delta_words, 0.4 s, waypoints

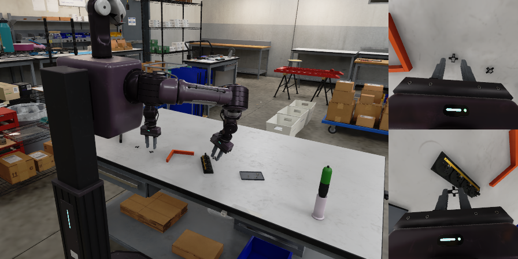R 124 650 1338, -28 93 25, -70 -38 61, 24. L -239 680 1523, 0 100 0, -94 0 33, 36. Base. Camera 719, 1 35 94, 100 -2 0

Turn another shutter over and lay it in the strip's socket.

R left 28 down 9 away 3 close 12 L right 0 tipaway 0 B500501500
